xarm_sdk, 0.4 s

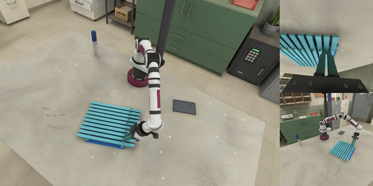R 450 204 43, 18 -50 -85, 94 34 0, 6. Camera 809 436 902, -59 -30 -75, -54 84 9
arm.set_servo_cartesian([450.2, 204.3, 43.4, 179.8, 31.8, 109.8])
arm.set_gripper_position(65)

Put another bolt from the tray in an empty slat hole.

arm.set_servo_cartesian([449.8, 204.1, 40.3, 179.8, 31.8, 109.8])
arm.set_gripper_position(0)
